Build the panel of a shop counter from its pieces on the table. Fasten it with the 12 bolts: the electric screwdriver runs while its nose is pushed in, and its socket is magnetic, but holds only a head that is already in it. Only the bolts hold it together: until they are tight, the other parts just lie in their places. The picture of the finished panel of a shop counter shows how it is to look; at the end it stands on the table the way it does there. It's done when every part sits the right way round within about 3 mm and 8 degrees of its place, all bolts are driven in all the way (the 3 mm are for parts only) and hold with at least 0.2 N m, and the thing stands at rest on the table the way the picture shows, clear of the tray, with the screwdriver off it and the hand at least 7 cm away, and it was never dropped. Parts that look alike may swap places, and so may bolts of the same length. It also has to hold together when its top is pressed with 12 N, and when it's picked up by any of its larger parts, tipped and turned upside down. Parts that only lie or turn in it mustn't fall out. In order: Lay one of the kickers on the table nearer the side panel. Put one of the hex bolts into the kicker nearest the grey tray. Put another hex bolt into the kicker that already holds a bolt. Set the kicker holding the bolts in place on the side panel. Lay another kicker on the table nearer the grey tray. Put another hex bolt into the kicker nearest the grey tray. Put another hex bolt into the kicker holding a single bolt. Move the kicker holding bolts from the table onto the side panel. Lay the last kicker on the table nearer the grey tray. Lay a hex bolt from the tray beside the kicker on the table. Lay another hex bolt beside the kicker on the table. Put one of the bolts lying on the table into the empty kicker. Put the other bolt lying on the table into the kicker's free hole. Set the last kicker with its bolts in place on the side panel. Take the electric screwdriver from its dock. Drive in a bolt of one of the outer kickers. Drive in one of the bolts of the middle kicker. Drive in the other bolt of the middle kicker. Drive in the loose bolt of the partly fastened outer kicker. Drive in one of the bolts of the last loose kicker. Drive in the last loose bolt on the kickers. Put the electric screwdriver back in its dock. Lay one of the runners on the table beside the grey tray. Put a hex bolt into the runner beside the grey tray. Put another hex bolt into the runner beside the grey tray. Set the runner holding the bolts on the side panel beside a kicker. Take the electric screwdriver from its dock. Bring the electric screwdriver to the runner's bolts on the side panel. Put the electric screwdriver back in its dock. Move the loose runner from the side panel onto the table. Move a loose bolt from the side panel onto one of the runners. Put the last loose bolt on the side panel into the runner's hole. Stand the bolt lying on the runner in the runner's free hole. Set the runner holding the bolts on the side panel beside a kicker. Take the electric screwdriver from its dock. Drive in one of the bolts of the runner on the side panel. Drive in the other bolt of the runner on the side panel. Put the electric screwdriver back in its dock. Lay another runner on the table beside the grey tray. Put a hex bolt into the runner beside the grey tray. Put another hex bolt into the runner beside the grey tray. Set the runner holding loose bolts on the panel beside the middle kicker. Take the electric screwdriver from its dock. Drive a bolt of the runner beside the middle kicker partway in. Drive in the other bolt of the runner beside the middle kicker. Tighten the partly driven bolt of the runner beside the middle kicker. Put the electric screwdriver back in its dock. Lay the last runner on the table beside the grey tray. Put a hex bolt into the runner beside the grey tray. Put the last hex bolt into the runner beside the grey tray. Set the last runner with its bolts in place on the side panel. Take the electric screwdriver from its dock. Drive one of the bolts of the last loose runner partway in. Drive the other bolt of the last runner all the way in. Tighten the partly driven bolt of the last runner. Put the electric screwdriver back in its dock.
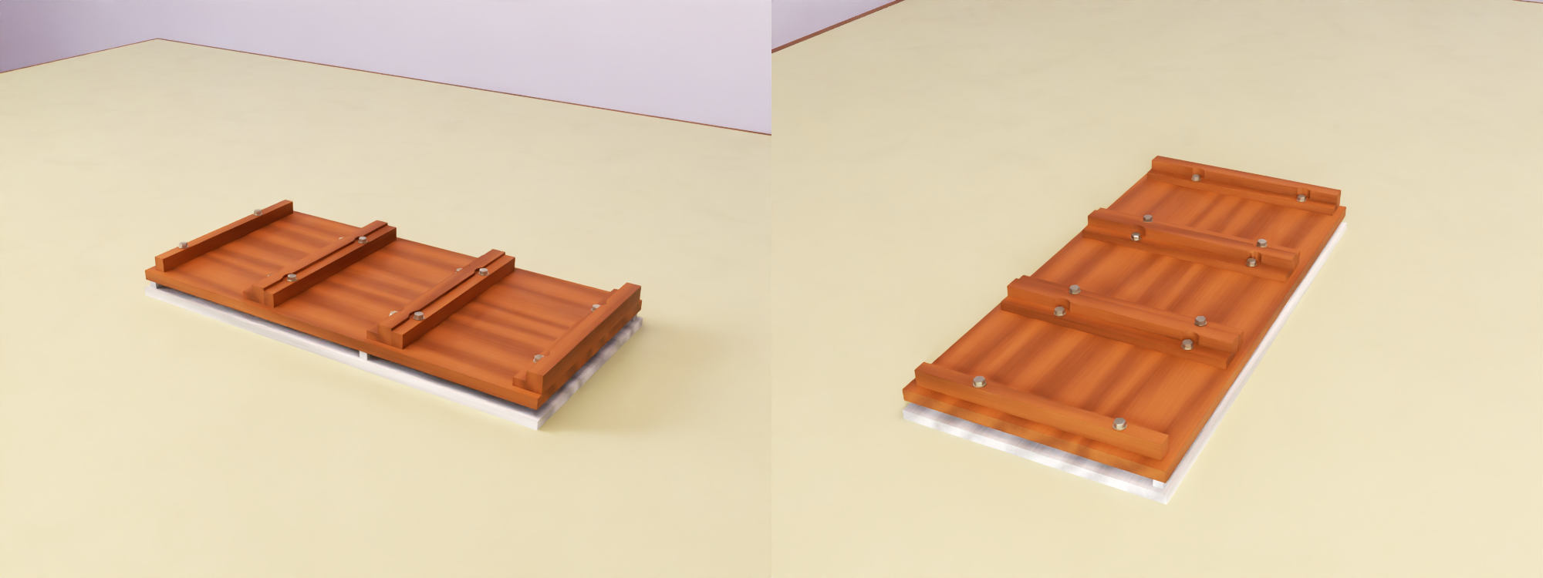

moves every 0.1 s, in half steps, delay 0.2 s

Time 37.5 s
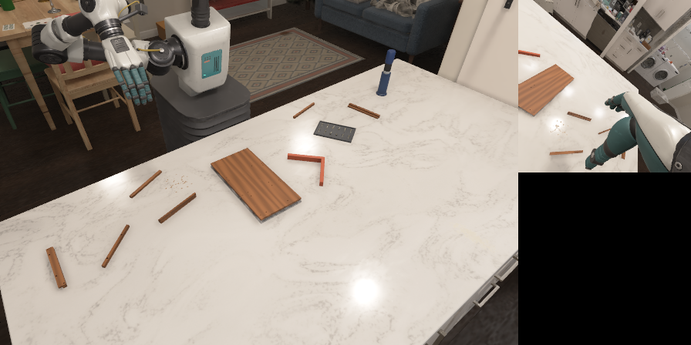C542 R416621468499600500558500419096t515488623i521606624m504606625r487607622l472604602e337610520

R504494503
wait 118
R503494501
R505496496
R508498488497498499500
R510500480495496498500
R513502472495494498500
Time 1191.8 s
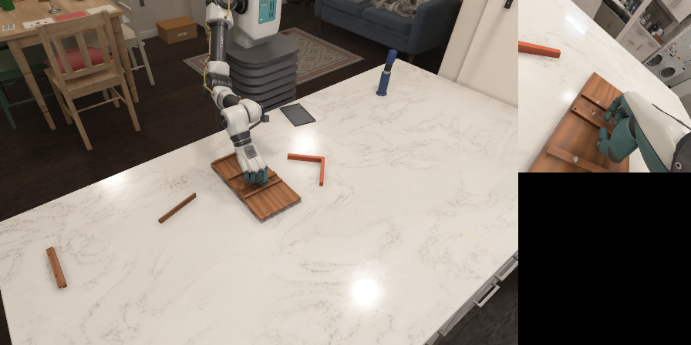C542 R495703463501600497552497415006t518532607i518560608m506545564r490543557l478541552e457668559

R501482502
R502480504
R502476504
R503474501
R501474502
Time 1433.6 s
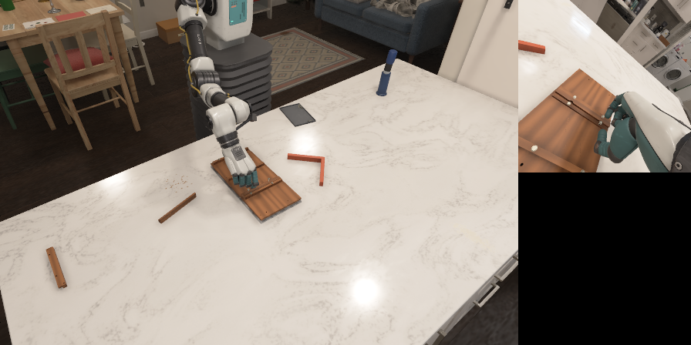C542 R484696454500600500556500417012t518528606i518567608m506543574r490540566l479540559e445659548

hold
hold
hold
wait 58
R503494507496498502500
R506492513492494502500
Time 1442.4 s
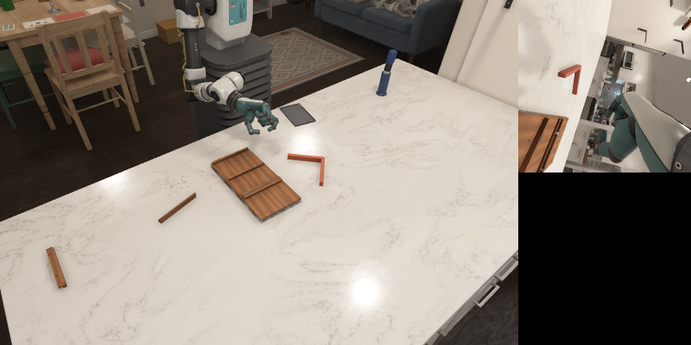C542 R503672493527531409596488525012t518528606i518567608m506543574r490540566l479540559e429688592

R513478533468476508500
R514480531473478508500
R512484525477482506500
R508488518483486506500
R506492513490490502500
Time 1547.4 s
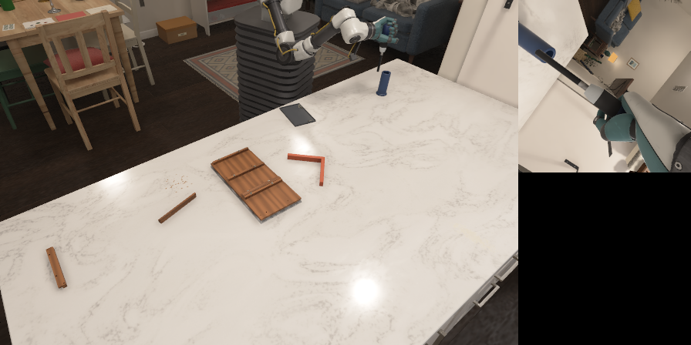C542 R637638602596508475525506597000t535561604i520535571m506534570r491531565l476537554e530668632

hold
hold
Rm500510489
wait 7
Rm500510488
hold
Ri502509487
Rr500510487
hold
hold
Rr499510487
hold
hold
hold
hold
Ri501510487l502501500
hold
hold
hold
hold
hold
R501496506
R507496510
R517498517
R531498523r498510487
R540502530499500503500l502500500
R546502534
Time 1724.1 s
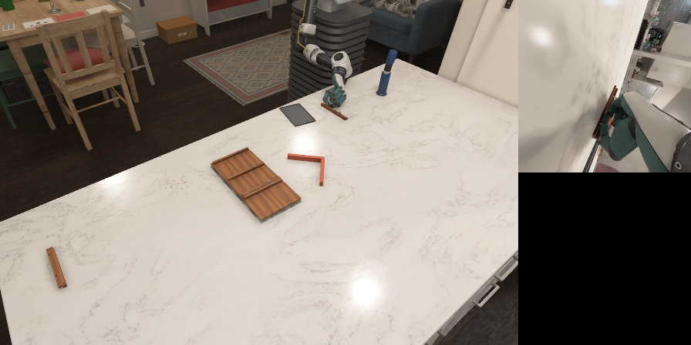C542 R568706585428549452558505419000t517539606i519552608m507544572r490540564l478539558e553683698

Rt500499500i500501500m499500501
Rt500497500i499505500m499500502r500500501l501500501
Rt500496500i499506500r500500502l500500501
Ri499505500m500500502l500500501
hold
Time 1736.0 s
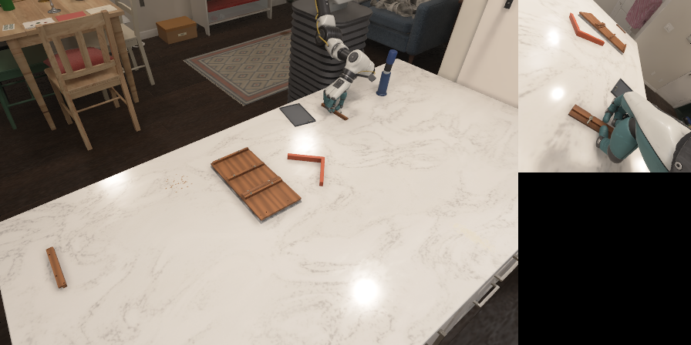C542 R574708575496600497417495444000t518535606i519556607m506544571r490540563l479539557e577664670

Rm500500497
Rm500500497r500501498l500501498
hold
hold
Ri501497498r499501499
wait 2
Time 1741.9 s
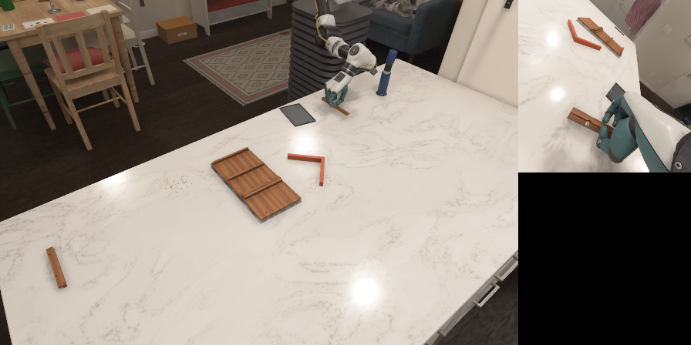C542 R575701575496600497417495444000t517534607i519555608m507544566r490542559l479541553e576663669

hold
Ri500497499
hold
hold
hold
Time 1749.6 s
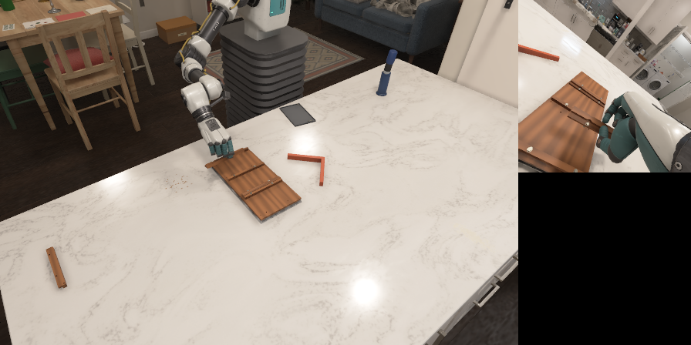C542 R466688473514598483555478419000t517535606i519555608m507544566r490542559l479541553e427651578

B505469500
B504474500
B503479500
B502483500
B501488500
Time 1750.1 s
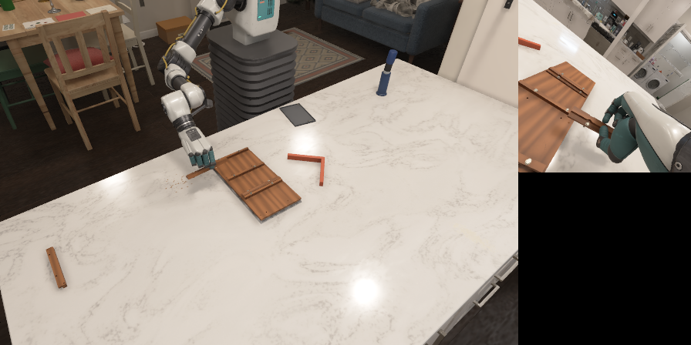C542 R455688462514598483555478419000t517535606i519555608m507544566r490542559l479541553e416651567

B501493500
hold
hold
hold
hold
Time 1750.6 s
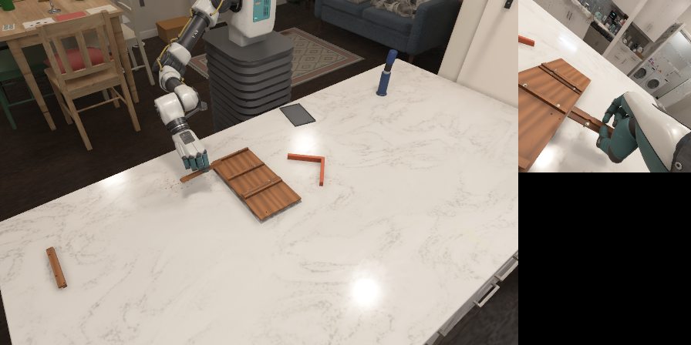C542 R453688460514598483555478419000t517535606i519555608m507544566r490542559l479541553e413651565

hold
hold
hold
hold
hold
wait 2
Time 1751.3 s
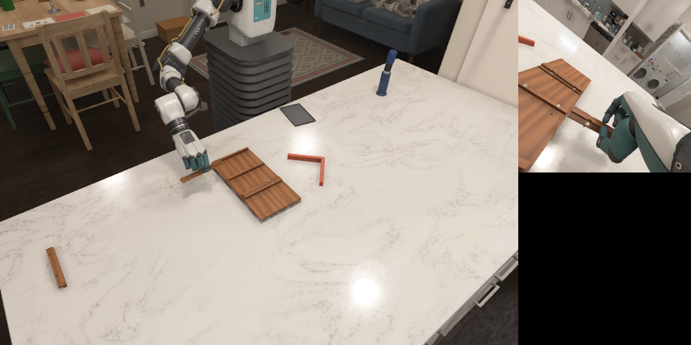C542 R453688459514598483555478419000t517535606i519555608m507544566r490542559l479541553e414651565

hold
Rt501503499
hold
hold
hold
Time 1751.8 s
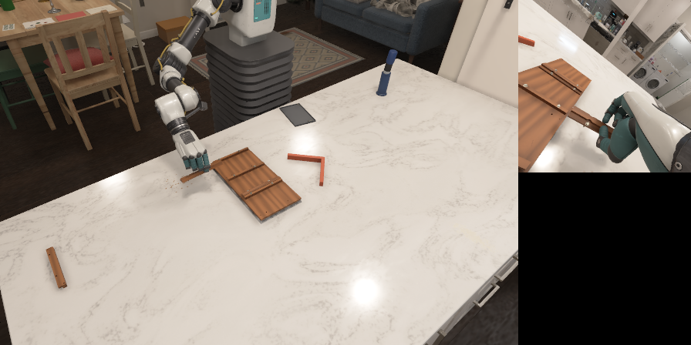C542 R453688460514598483555478419000t518534607i519555608m507544566r490542559l479541553e414651565

hold
Rt500504498
hold
R499500503
R499508503
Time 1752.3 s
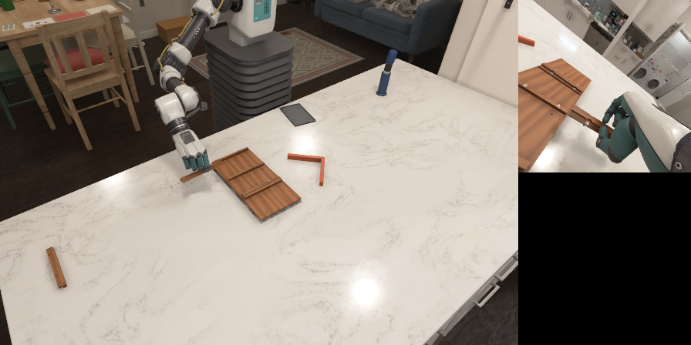C542 R453688460514598483555478419000t517534607i519554608m507544566r490542559l479541553e414651565

R497520504t501504498
R497528504500502500500
R496530502
R496522500
R497510499
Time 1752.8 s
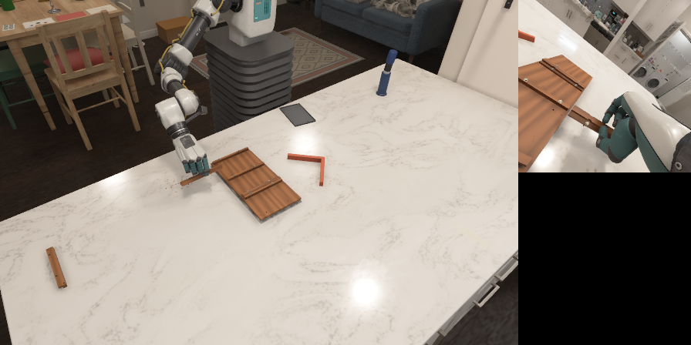C542 R452694459514598483554478419000t518534607i519554608m507544566r490542559l479541553e415653565

hold
hold
hold
hold
hold
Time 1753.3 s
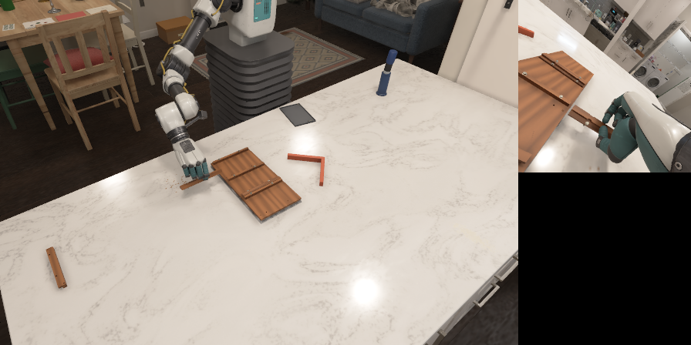C542 R452696459514598483554478419000t518534607i519554608m507544566r490542559l479541553e416654565

hold
hold
hold
hold
hold
hold
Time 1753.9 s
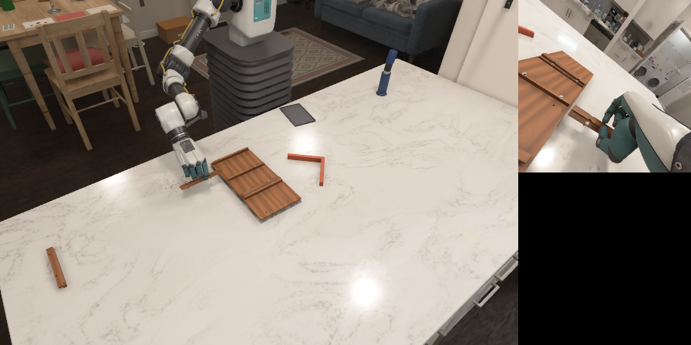C542 R452696459514598483554478419000t518534607i519554608m507544566r490542559l479541553e416654565

hold
Ri500497498
hold
Rt500504498
hold
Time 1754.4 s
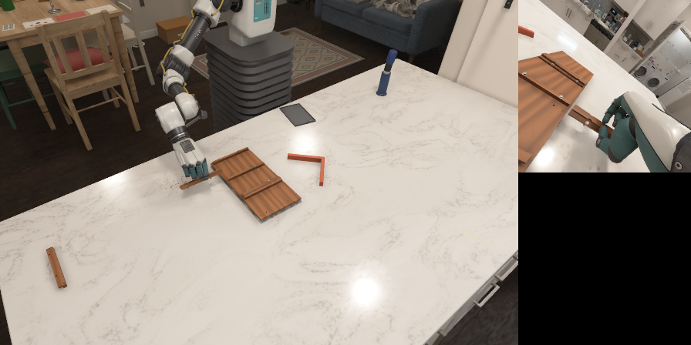C542 R452696459514598483554478419000t518534607i519555608m507544566r490542559l479541553e416654565

hold
hold
hold
hold
hold
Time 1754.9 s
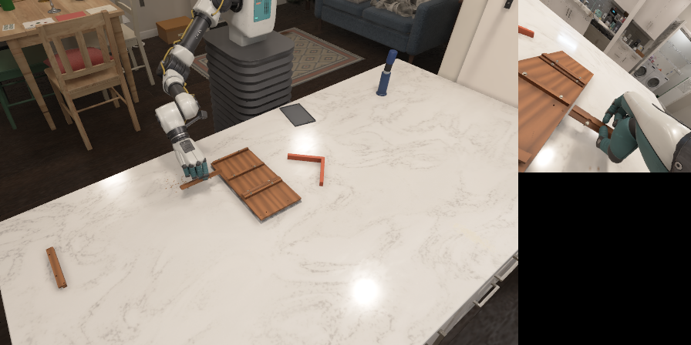C542 R452696459514598483554478419000t518534607i519555608m507544566r490542559l479541553e416654565

hold
hold
hold
hold
hold
hold
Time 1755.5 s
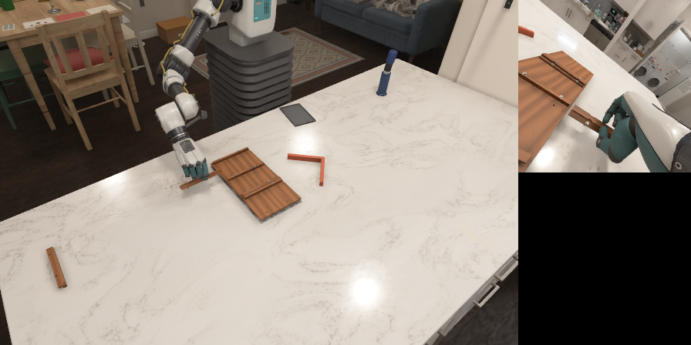C542 R452696459514598483554478419000t518534607i519555608m507544566r490542559l479541553e416654565

hold
hold
hold
hold
hold
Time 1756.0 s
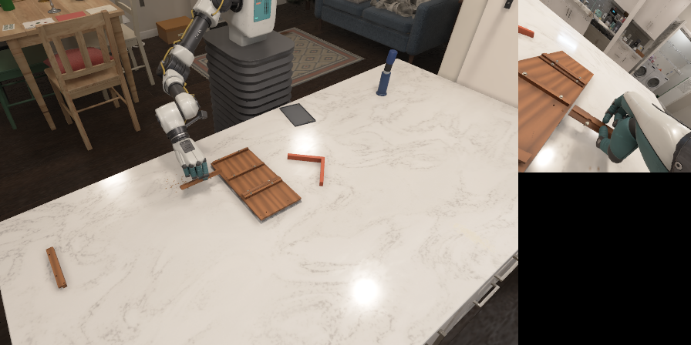C542 R452696459514598483554478419000t518534607i519555608m507544566r490542559l479541553e416654565

hold
hold
hold
hold
hold
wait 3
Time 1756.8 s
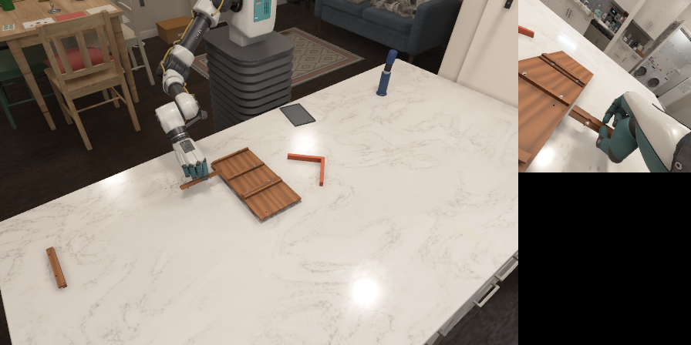C542 R452696459514598483554478419000t518534607i519555608m507544566r490542559l479541553e416654565

hold
hold
hold
hold
hold
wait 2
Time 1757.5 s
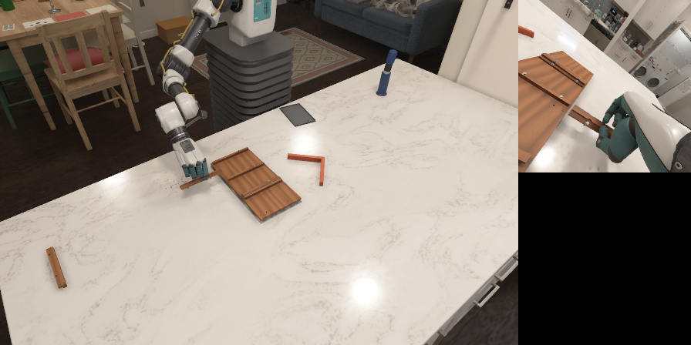C542 R452696459514598483554478419000t518534607i519555608m507544566r490542559l479541553e416654565

hold
hold
hold
hold
Rt500505497
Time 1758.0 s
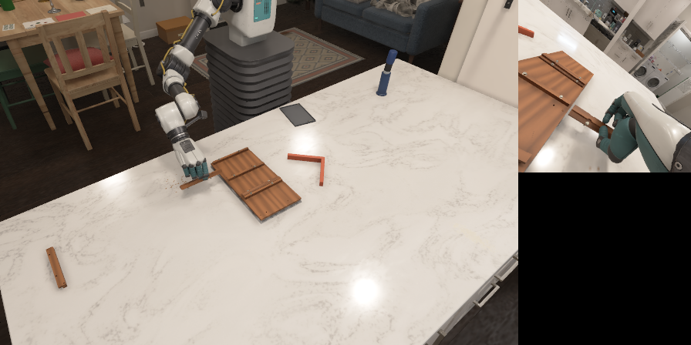C542 R452696459514598483554478419000t518534607i519555608m507544566r490542559l479541553e416654565

hold
hold
Rt500504498
hold
hold
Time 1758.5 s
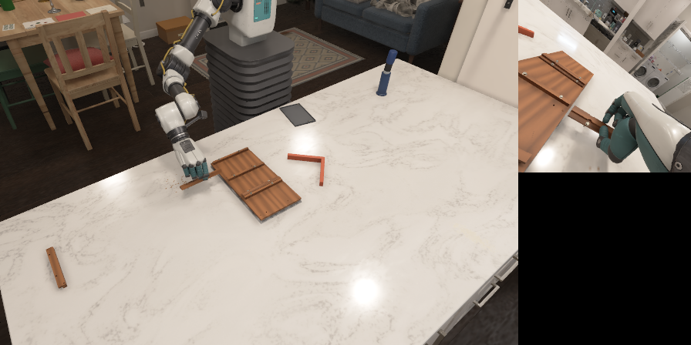C542 R452696459514598483554478419000t517535606i519555608m507544566r490542559l479541553e416654565

hold
hold
hold
hold
hold
hold
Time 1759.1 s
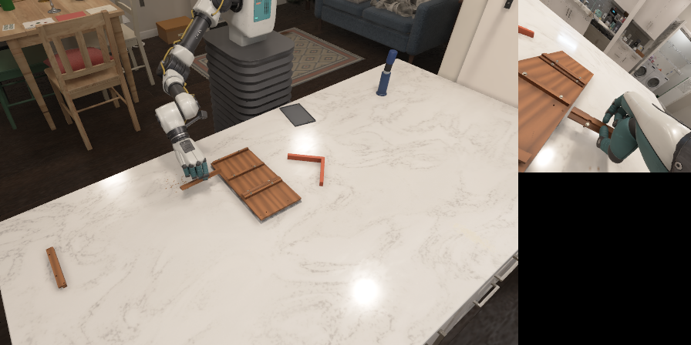C542 R452696459514598483554478419000t517535606i519555608m507544566r490542559l479541553e416654565

hold
hold
hold
hold
hold
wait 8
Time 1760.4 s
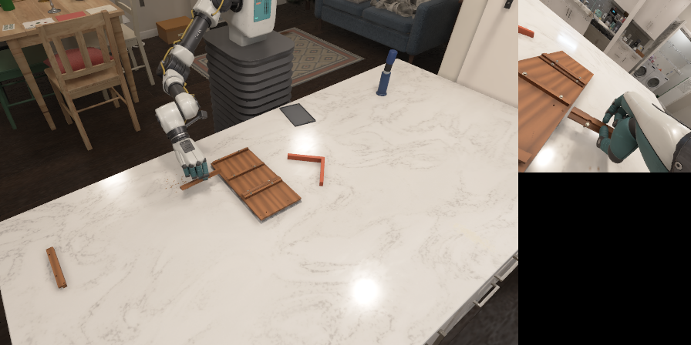C542 R452696459514598483554478419000t517535606i519555608m507544566r490542559l479541553e416654565

hold
hold
hold
hold
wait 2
Rt501504498
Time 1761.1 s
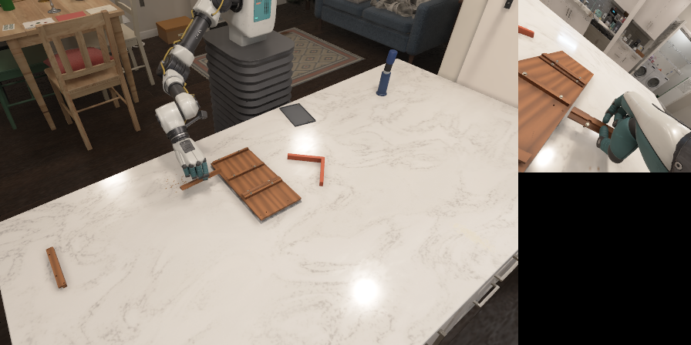C542 R452696459514598483554478419000t517535606i519555608m507544566r490542559l479541553e416654565

hold
hold
hold
hold
hold
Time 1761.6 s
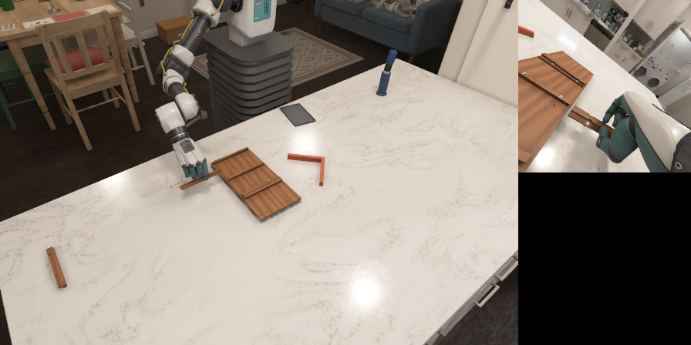C542 R452696459514598483554478419000t517535606i519555608m507544566r490542559l479541553e416654565

hold
hold
hold
hold
hold
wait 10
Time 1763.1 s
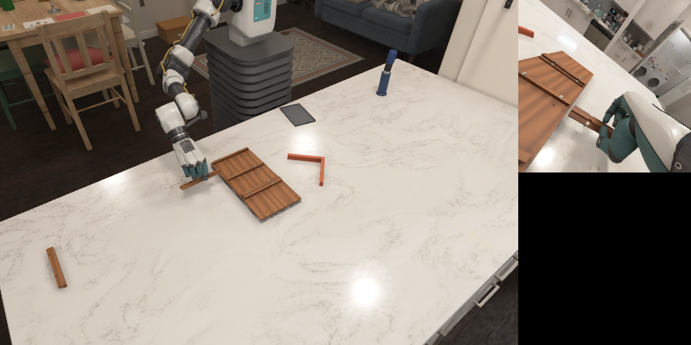C542 R452696459514598483554478419000t517535606i519555608m507544566r490542559l479541553e416654565

hold
hold
hold
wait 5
Rt500504498
hold
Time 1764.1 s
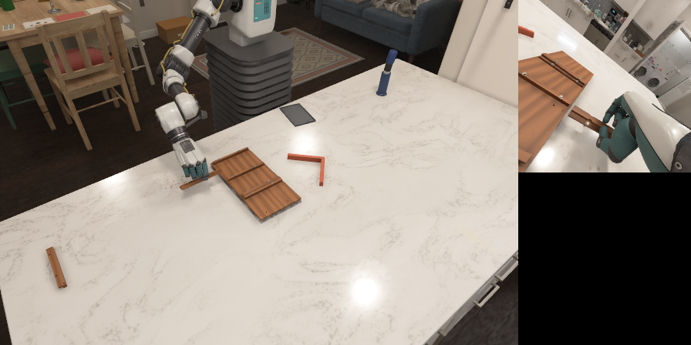C542 R452696459514598483554478419000t517535606i519555608m507544566r490542559l479541553e416654565

hold
hold
hold
hold
hold
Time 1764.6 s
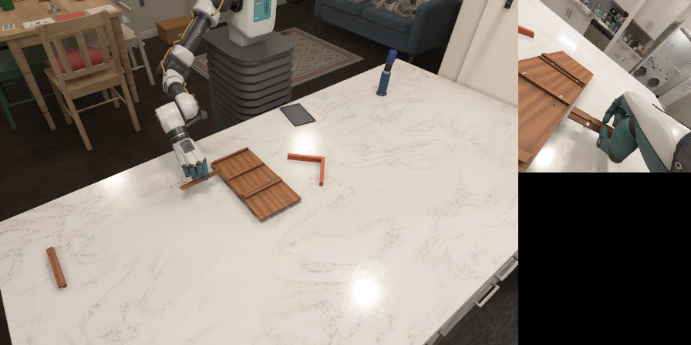C542 R452696459514598483554478419000t517535606i519555608m507544566r490542559l479541553e416654565

hold
hold
hold
hold
hold
hold
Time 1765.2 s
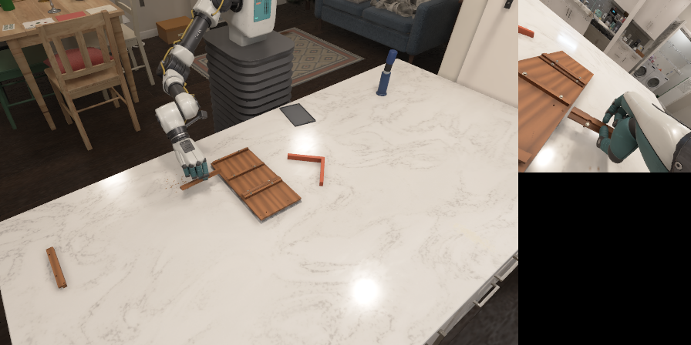C542 R452696459514598483554478419000t517535606i519555608m507544566r490542559l479541553e416654565

hold
hold
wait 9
Rt501504498
hold
hold
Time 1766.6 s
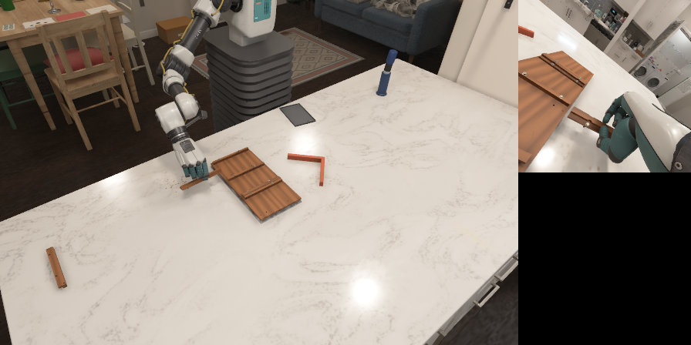C542 R452696459514598483554478419000t517535606i519555608m507544566r490542559l479541553e416654565

hold
hold
hold
hold
hold
hold
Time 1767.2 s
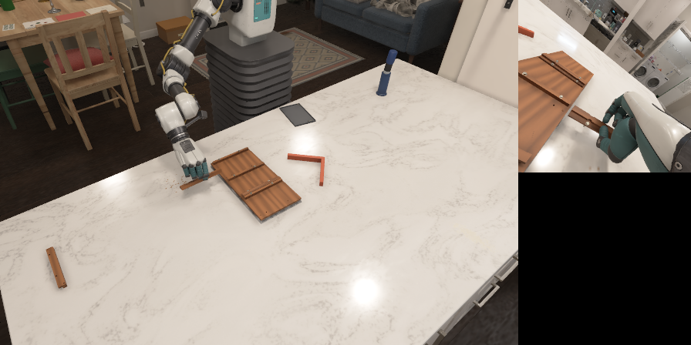C542 R452696459514598483554478419000t517535606i519555608m507544566r490542559l479541553e416654565

hold
hold
hold
hold
hold
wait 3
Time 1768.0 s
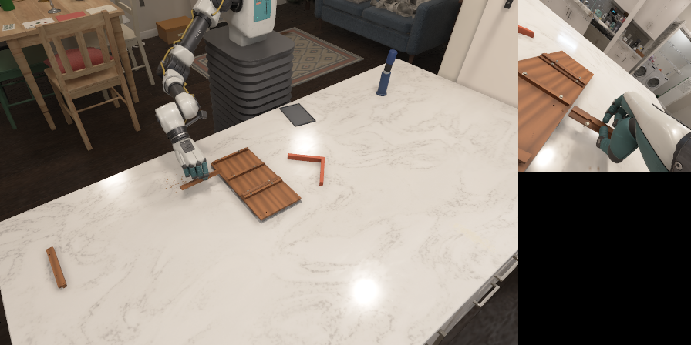C542 R452696459514598483554478419000t517535606i519555608m507544566r490542559l479541553e416654565

R503496505
R511496508
R523496516
R541498527501500502500
R553498537503502501500
R563496541
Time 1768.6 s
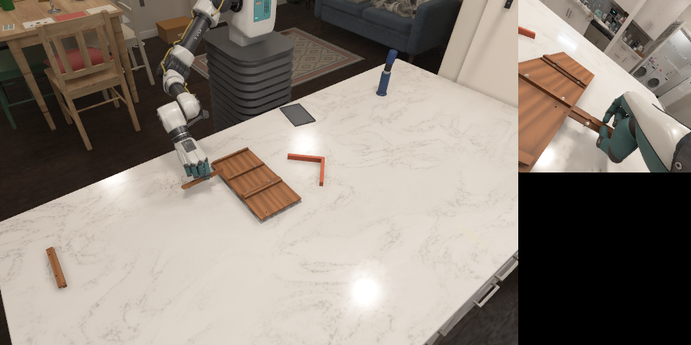C542 R454696461514598483554478419000t517535606i519555608m507544566r490542559l479541553e416656567

R566496542503502501500
R570496540503500501500
R572498541503500501500
R570496542
R565496540503500501500
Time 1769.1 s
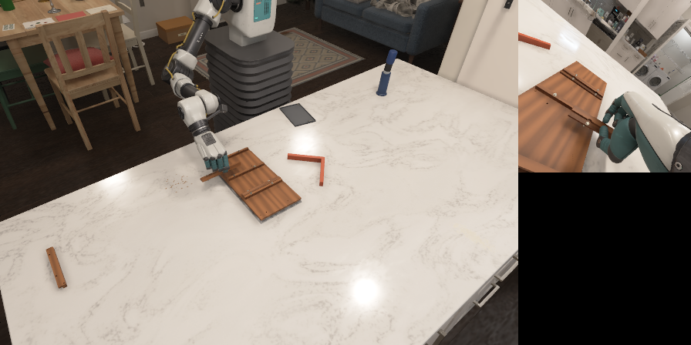C542 R470696470513598485553481418000t517535606i519555608m507544566r490542559l479541553e421664571

R554500536
R544504528502500499500t500504498
R527508516
R514508507502500499500
R504506503
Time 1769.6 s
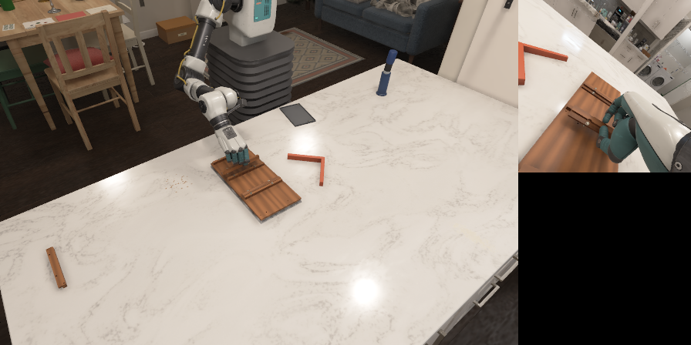C542 R484697478513598487553482417000t517535606i519555608m507544566r490542559l479541553e429671575

R501506502
R501506502501500502500
R503504501504500505500
R504502498510502507500
R505502496513502509500
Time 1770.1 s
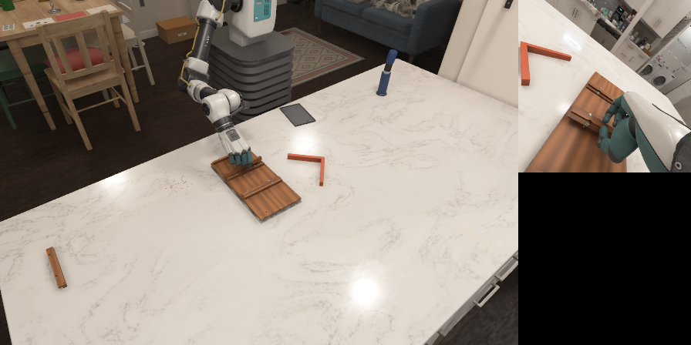C542 R485700478512599488553483417000t517535606i519555608m507544566r490542559l479541553e431672575

R505502496514500511500
R504500498514498511500
R502498499512500508500
R503498501510500507500
R503498501
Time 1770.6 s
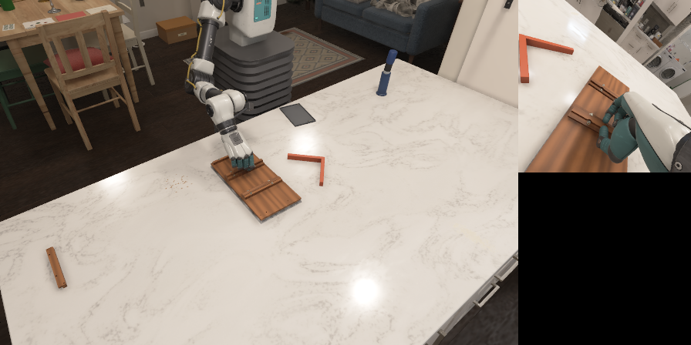C542 R485701478504600499554497416000t517535606i519555608m507544566r490542559l479541553e440670570

R503498501502500504500
hold
R501498502
hold
hold
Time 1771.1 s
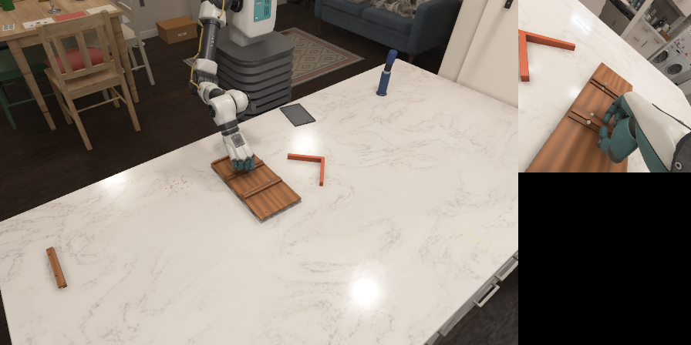C542 R485702478501600503553502415000t517534606i519555608m507544566r490542559l479541553e442670569

hold
hold
hold
hold
hold
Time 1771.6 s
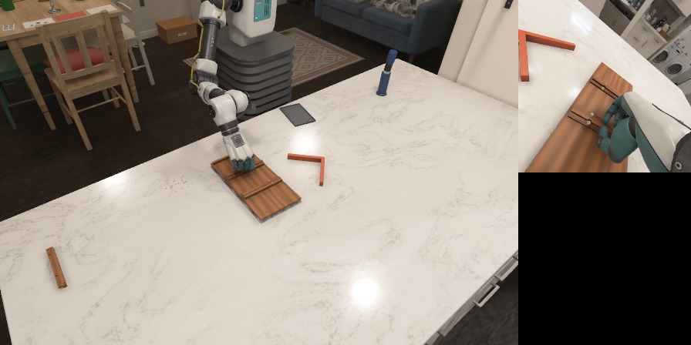C542 R485702478501600503553501415000t517534606i519555608m507544566r490542559l479541553e442670569

hold
hold
hold
hold
hold
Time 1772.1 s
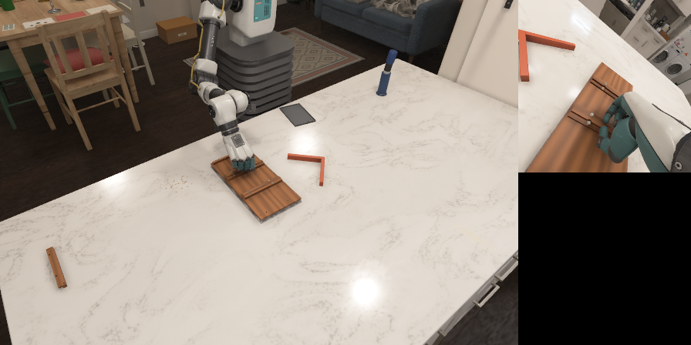C542 R485702478502600503553501415000t517534606i519555608m507544566r490542559l479541553e442670569

hold
hold
hold
hold
hold
